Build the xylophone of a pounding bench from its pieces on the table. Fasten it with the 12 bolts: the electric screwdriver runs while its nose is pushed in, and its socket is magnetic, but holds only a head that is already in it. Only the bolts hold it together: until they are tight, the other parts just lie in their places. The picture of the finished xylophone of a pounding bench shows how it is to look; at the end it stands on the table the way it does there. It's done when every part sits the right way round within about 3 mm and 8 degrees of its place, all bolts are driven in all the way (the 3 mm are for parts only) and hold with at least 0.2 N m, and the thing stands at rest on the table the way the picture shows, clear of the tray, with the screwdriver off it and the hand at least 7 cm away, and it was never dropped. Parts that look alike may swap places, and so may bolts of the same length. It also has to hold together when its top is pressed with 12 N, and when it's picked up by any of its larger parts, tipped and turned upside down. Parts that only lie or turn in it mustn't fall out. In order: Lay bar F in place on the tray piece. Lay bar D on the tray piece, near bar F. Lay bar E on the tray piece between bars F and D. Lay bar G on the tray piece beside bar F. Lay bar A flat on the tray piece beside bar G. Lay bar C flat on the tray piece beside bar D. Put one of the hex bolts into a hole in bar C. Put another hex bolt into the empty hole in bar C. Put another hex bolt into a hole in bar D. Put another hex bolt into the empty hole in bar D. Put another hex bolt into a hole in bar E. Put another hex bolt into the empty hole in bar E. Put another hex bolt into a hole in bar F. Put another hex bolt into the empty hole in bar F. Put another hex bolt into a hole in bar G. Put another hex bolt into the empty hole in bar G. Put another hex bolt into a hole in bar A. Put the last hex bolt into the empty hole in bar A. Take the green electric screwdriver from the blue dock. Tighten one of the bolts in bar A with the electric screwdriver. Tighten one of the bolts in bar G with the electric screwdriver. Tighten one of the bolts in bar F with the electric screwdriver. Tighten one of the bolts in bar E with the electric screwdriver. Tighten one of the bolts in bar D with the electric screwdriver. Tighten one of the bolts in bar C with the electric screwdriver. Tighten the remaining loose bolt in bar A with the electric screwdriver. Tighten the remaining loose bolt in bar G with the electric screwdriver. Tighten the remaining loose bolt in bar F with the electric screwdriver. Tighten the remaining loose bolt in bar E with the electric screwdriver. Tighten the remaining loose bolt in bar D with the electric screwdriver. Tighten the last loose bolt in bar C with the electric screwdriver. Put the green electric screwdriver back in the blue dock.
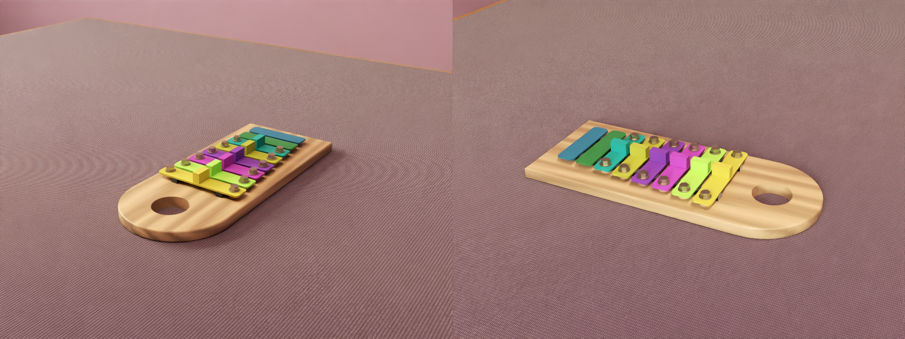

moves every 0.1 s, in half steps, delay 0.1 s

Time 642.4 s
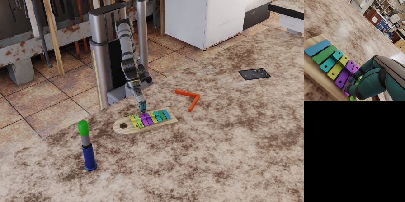C535 R482732557506600500531498405000t513530604i513549606m505537560e458673657

R490500497511500467500
R487500495514500462500
R487500495513500459500
R487502495513500459500
R487504495512500461500
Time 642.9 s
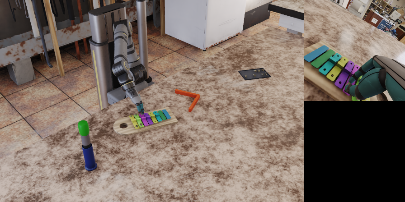C535 R481732557530595508530499405000t513530604i513549606m505537560e456673653

R487504495510500464500
R491504495508500472500
hold
R498500496502500492500
hold
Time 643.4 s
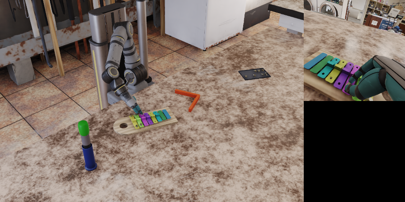C535 R480732556548587513530498405000t513530604i513549606m505537560e458672648

hold
R500500500
hold
hold
hold
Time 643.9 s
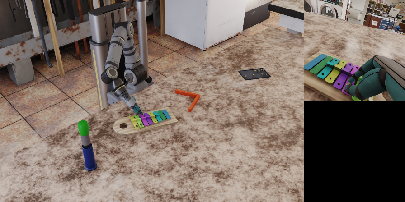C535 R479732556549586514530498405000t513530604i513549606m505537560e458672648

hold
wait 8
R500500500498500503500
R502502501493500508500
R503504502488500512500
R505506503486500515500
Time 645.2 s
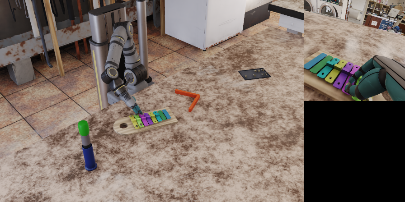C535 R479732556547588512530497405000t513530604i513549606m505537560e457672650

R505504503487500513500
R503504502
hold
hold
Rt500501500
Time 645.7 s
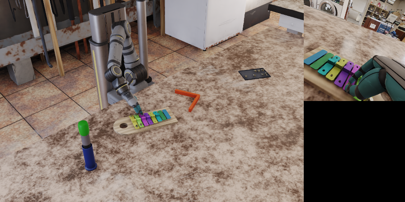C535 R480733557541591506530493405000t513530604i513549606m505537560e454673653

Rt500499500i500499500
Ri500501500
Rt500498500i500502500
Rt500498500i500503500
hold
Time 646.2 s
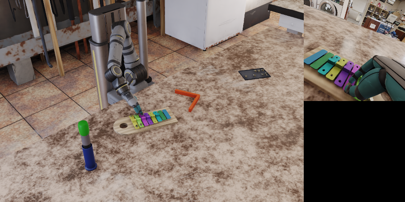C535 R480733557541591506531493405002t512529604i513550606m505537560e454673653

Rm500500501
hold
Rm500500501
Rm500500501
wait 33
R499498497
R501492498
R504482500499500502500
R511470504499498502500
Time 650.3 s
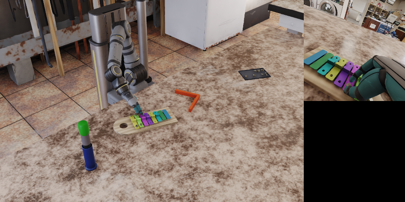C535 R480733557541591506531493405004t512528604i513552606m505537562e455673653

R528462512499492506500
R548458522498484508500
R574460532497476512500
R595468543495470516500
R612478551493464519500
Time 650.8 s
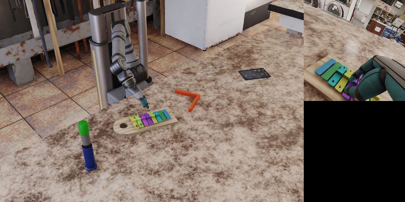C535 R490725562534594508542493409004t512528604i513552606m505537562e453674657

R620488556490460520500
R624494558489458519500
R626498559489458519500
R627500560487460518500
R629500561487460518500
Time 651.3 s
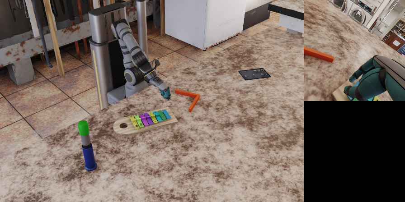C535 R512724572519598509564495423004t512528604i513552606m505537562e454674658

R629500561485458517500
R629498561485458514500
R629498561483458513500
R629500561483458513500
R627500560481458512500
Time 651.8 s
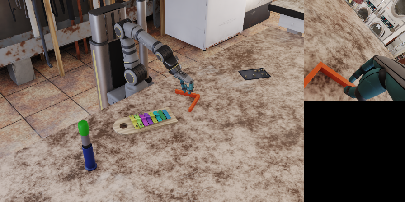C535 R538723584505600501584496445004t512528604i513552606m505537562e459672654

R626500559480458509500
R626500559480458509500
R625500561479458508500
R625502561480458507500
R622502561478458506500
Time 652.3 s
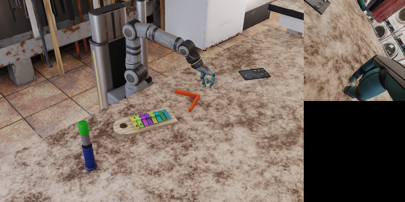C535 R566724597498599486597498476004t512528604i513552606m505537562e473671646

R622502561477458503500
R622500561477458503500
R623500559478458501500
R624502558477458500500
R618506556478460498500
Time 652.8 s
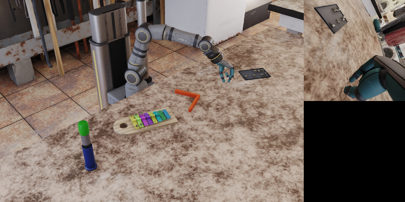C535 R589724608501596472600500502004t512528604i513552606m505537562e486673642

R606510552480464498500
R584512543483470497500
R560512531489478496500
R538508518492486498500
R520504510
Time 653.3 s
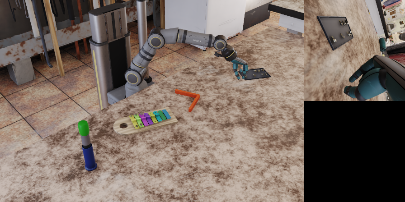C535 R607726617509592462597500524004t512528604i513552606m505537562e500679639

R508502502
hold
hold
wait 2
B500501500
B500509500
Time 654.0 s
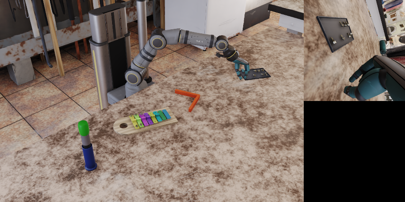C535 R609726618510591461596500526004t512528604i513552606m505537562e503681639

B500522500
B499536500
B499547499
B499555499
B499560500
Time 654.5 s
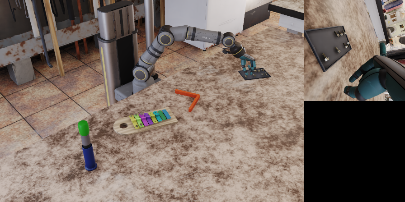C535 R624726631510591461597500526004t512528604i513552606m505537562e517681653

B499560500
B499556499
B499549499
B499538500
B499525500
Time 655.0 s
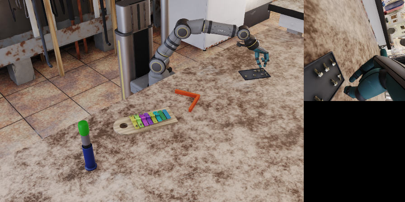C535 R645727650510591461597501526004t512528604i513552606m505537562e538681671

B500511500
hold
hold
hold
hold
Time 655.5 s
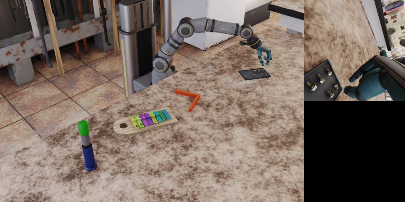C535 R646726651510591461597500526004t512528604i513552606m505537562e540680673

hold
hold
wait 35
R499502497496500500500
R501508498488500497500
R502516497478500494500
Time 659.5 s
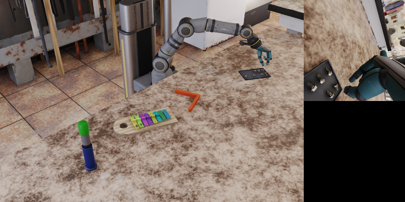C535 R647727651510591460597501526004t512528604i513552606m505537562e540681673

R503522495468500490500
R505526496461500488500
R505528496459498487500
R505530496461498488500
R503528495464498490500
